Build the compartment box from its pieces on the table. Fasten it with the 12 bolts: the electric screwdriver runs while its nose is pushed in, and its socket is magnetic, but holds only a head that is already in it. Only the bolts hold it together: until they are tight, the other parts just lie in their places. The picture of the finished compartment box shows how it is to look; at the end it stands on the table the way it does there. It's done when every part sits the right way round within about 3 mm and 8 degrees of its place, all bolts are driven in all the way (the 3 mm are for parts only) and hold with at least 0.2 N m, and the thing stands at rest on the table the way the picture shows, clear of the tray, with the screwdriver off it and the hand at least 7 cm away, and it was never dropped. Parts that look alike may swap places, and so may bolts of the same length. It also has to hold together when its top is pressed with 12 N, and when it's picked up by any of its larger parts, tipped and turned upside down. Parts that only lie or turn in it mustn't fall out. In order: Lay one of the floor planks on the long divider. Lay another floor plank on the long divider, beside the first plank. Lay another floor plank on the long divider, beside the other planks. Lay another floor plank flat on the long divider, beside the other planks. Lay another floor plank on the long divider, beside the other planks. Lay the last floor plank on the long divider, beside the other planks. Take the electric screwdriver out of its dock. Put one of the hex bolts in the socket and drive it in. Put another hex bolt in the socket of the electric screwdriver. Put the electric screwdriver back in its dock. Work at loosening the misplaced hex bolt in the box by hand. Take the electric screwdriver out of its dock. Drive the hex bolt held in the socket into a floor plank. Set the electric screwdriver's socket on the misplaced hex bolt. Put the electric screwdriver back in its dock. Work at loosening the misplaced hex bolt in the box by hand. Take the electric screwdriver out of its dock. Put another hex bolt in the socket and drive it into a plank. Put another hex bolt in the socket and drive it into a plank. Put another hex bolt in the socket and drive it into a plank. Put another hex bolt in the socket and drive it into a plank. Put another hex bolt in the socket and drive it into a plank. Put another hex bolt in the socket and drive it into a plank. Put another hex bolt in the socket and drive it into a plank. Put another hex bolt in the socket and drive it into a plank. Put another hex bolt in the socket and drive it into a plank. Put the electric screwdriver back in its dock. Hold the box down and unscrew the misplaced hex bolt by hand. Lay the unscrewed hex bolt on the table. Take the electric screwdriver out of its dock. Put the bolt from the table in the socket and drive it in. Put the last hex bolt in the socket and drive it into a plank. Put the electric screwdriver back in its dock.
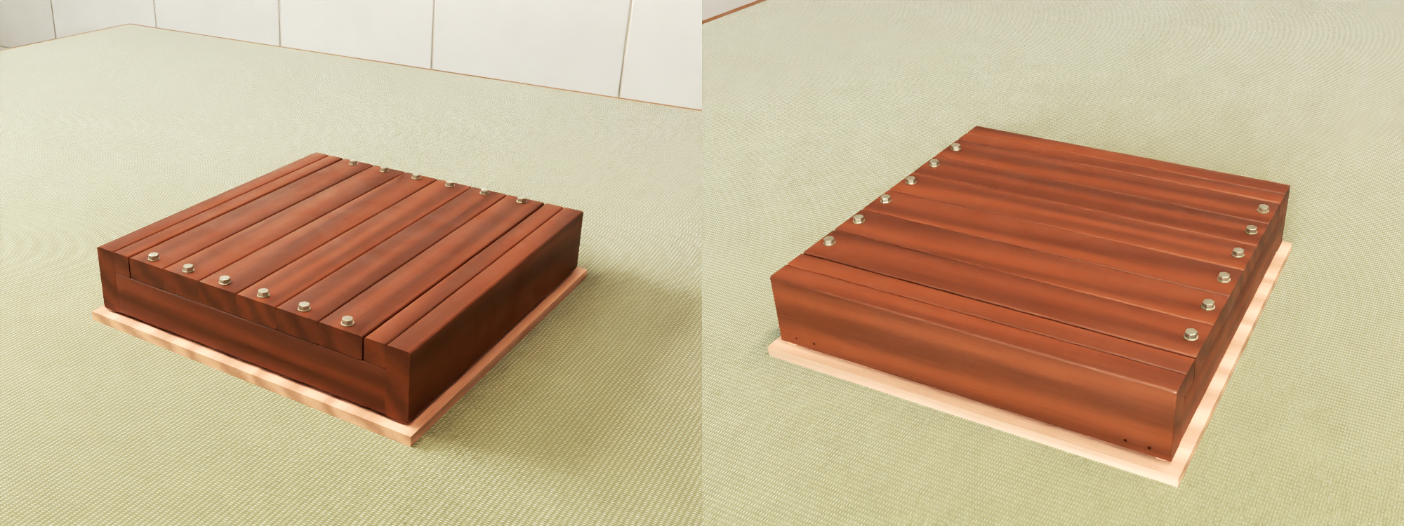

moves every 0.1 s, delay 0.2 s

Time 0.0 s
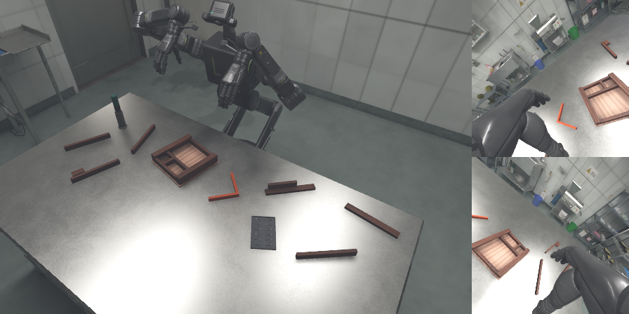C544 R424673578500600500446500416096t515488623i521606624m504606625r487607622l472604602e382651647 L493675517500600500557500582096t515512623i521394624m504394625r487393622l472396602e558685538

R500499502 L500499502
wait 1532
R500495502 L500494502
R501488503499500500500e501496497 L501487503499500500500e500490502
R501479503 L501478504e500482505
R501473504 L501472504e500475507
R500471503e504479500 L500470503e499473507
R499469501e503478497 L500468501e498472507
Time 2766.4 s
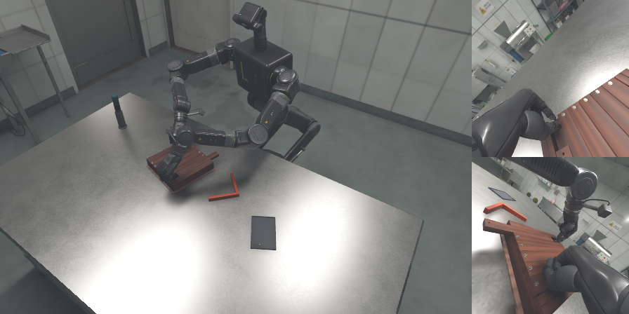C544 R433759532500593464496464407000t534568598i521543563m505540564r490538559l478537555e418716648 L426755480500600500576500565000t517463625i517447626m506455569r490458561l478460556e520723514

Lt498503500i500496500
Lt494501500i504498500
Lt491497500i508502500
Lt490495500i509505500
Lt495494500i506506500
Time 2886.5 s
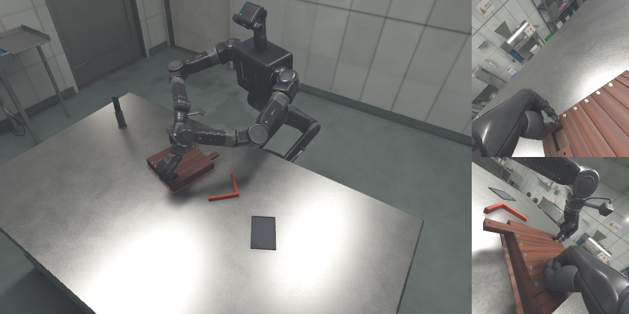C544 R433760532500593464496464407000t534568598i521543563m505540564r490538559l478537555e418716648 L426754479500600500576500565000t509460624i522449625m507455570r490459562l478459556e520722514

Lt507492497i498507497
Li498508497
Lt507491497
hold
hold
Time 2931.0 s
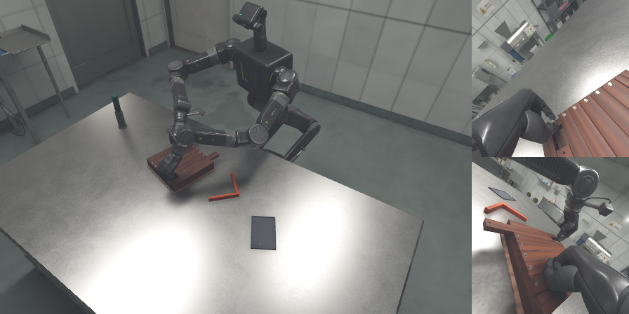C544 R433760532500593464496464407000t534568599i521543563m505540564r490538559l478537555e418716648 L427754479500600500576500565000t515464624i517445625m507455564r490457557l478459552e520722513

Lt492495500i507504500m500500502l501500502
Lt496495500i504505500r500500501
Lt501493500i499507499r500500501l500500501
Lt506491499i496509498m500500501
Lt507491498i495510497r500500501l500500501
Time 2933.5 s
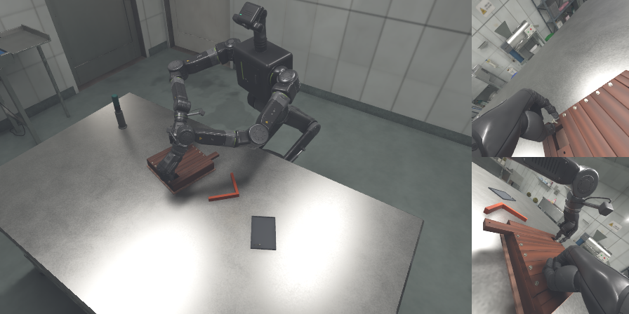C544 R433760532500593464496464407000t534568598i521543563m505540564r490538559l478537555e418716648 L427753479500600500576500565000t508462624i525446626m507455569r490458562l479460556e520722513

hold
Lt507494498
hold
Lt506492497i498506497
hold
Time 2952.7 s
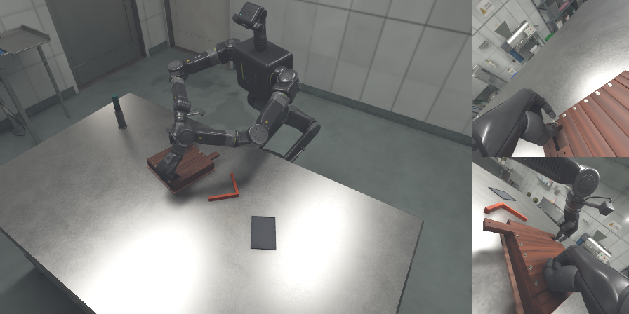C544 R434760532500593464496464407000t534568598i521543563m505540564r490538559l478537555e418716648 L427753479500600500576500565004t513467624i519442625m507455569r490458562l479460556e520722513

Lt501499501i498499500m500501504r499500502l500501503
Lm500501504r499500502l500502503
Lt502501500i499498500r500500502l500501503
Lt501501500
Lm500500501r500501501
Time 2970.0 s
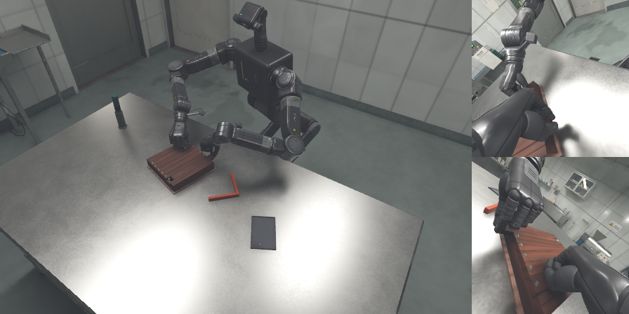C544 R434760532500593464496464407000t534568598i521543563m505540564r490538559l478537555e418716648 L471755522500600500566499425000t515463625i516444626m507456574r490459566l479461559e558731506

Rt499487509 L497499498
L497500499
hold
hold
hold
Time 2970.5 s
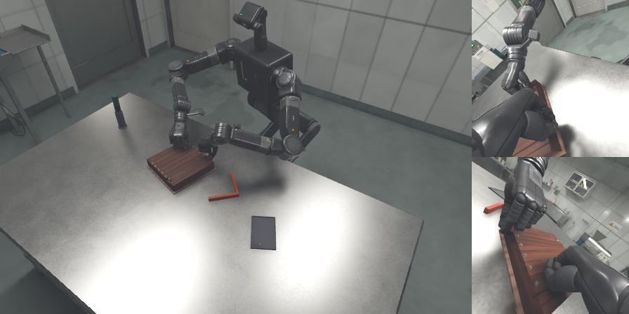C544 R434760532500593464496464407000t534568598i521543563m505540564r490538559l478537555e418716648 L469755520500600499566499425000t515463625i516444626m507456574r490459566l479461559e556731506

hold
hold
hold
Rt498488510
hold
hold
hold
hold
hold
hold
hold
hold
hold
hold
hold
Rt498489510
hold
hold
hold
hold
hold
Rt499489509
hold
hold
hold
hold
hold
hold
hold
Rt498488509
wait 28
L501498501
L504495503
L505488504t500505500i500495500
L504479504500499500500t500510500i499490500
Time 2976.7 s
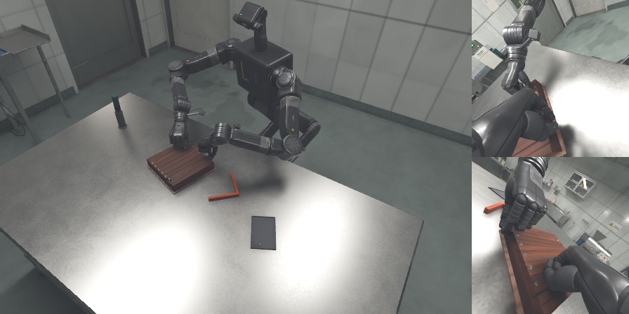C544 R434760532500593464496464407000t534568598i521543563m505540564r490538559l478537555e418716648 L469755520500600499566499425000t515463625i516444626m507456574r490459566l479461559e556731506

L500472501500497500500
L496471497500495500500
L491476493500492500500
L486484489500488500500
L483492486500484500500
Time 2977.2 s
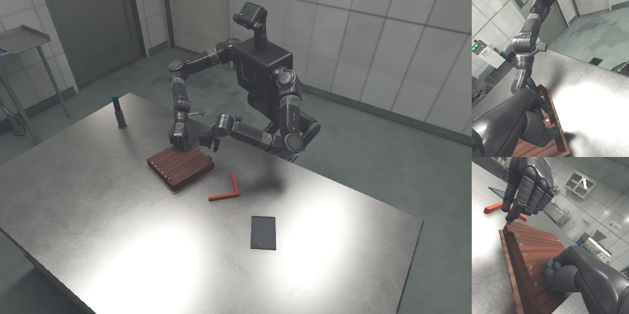C544 R434760532500593464496464407000t534568598i521543563m505540564r490538559l478537555e418716648 L471744521500600499569499428012t515472625i515434626m507456574r490459566l479461559e555728504

L481497484500482500500
L480499484500481500500
L480499484500481500500e493495499
L481500485500482500500
L481499485499481500500
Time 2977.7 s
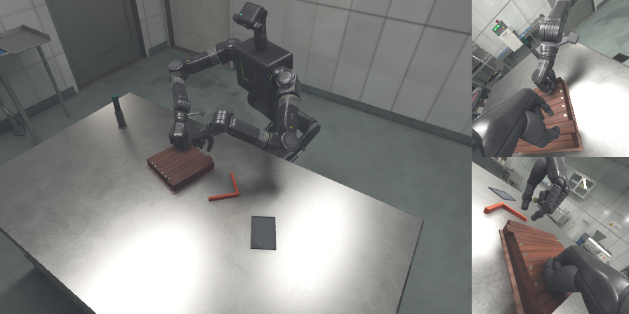C544 R434760532500593464496464407000t534568598i521543563m505540564r490538559l478537555e418716648 L463740515501600500585499447013t515473625i515434626m507456574r490459566l479461559e551725504

L481500485499481500500
L480499484500481500500
L480499484500481501500
L480499485499481501500
L481500485499482500500
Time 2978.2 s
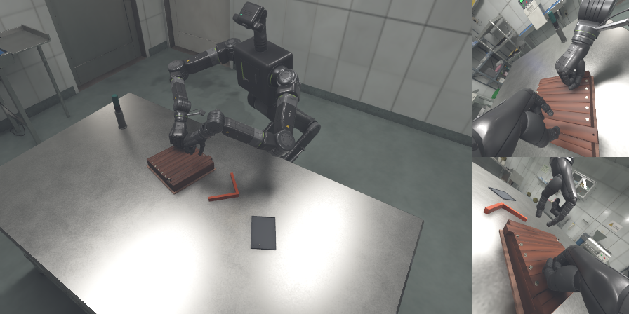C544 R434760532500593464496464407000t534568598i521543563m505540564r490538559l478537555e418716648 L454740506501600500598499478013t515473625i515434626m507456574r490459566l479461559e546724504

L480499485500482500500
L481499484500481500500
L482499484499481500500
L481500484499481500500
L480500484499481500500
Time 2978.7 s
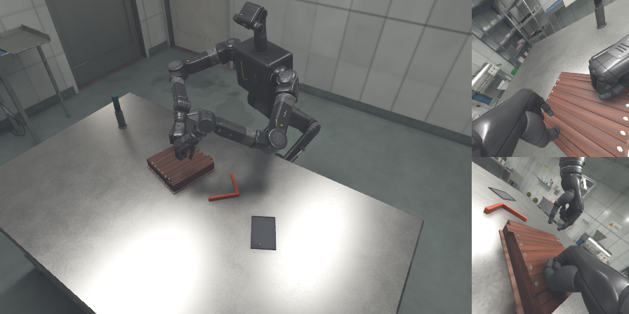C544 R434760532500593464496464407000t534568598i521543563m505540564r490538559l478537555e418716648 L443739497501600501599499515013t515473625i515434626m507456574r490459566l479461559e538722505

L480500484499482500500
L480500484500482500500
L481499485500482500500
L483500487499483500500
L487500490499487500500
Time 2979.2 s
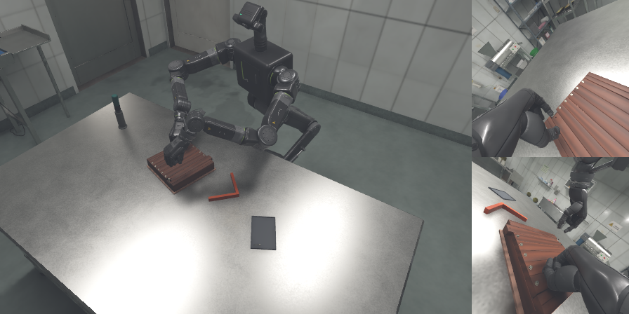C544 R434760532500593464496464407000t534568598i521543563m505540564r490538559l478537555e418716648 L433740488501600501589499546013t515473625i515434626m507456574r490459566l479461559e527719509

L491500492499490501500
L495499495499494501500
hold
L500500500500500500500
hold
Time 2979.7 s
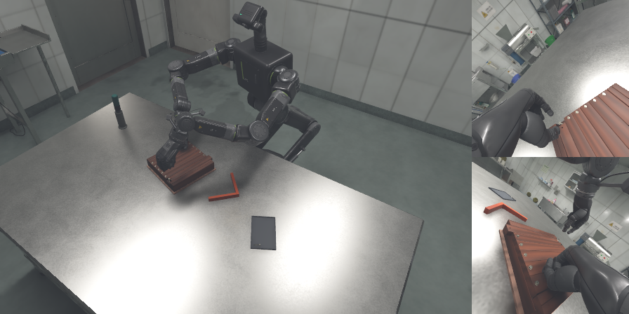C544 R434760532500593464496464407000t534568598i521543563m505540564r490538559l478537555e418716648 L427740483500600500576499564013t515473625i515434626m507456574r490459566l479461559e519717512

Rt499487510 L500500500
hold
Lt500505501i500493501
Lt499517502i499480502
Lt500530500i500468499
Rt498487510 Lt501529498i501470496
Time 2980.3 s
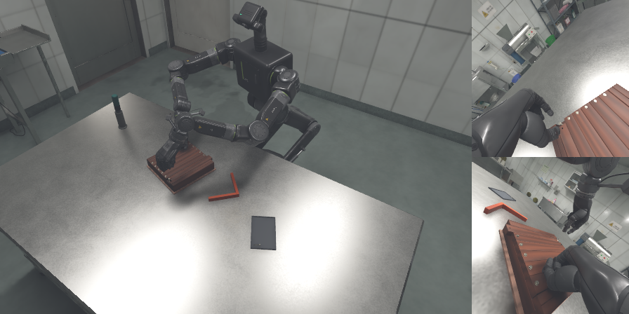C544 R434760532500593464496464407000t534568598i521543563m505540564r490538559l478537555e418716648 L427740483500600500576499565015t515474625i515432626m507456574r490459566l479461559e519717512

Lt501523497i501481496
hold
hold
hold
Lt500497501i500501500
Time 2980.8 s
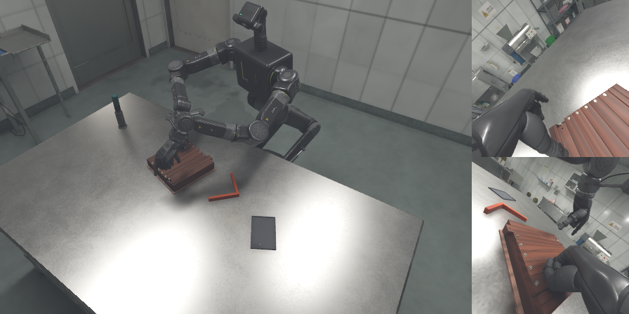C544 R434760532500593464496464407000t534568598i521543563m505540564r490538559l478537555e418716648 L427740483500600500576500564071t516511623i515394624m507456574r490459566l479461559e519717512

L501503500t500489502i500506502
L501510500t500485501i500511502
L501515499t500488498i500515499
L501515500t500491494i500512496
L501510500t500491488i500509490
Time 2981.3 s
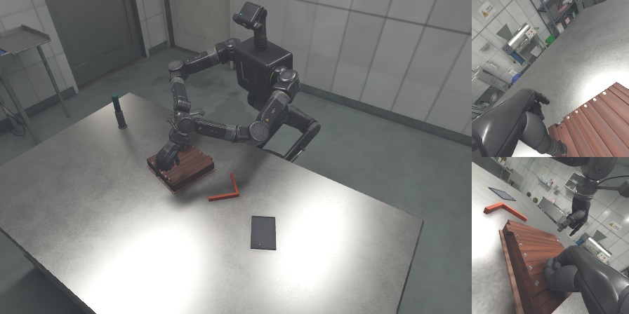C544 R434760532500593464496464407000t534568598i521543563m505540564r490538559l478537555e418716648 L428742483501600500576499564054t516499625i515404626m507456574r490459566l479461559e520718512

L500505500t500489485i500510484
L500501500t501490488i501511487
Lt501488493i501510493
Lt501491498i502510499
Lt500496500i501505500
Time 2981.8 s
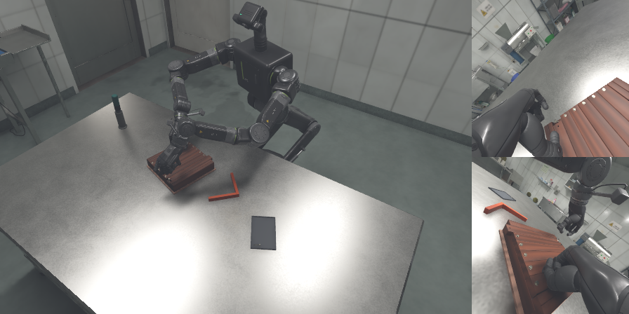C544 R434760532500593464496464407000t534568598i521543563m505540564r490538559l478537555e418716648 L428746483500600500576500564028t517483608i516424608m507456574r490459566l479461559e521720512

Li501505500
Rt497487510 Lt500501500i500503500
Lt500499500
Lt501496500
Lt500498499i500502499
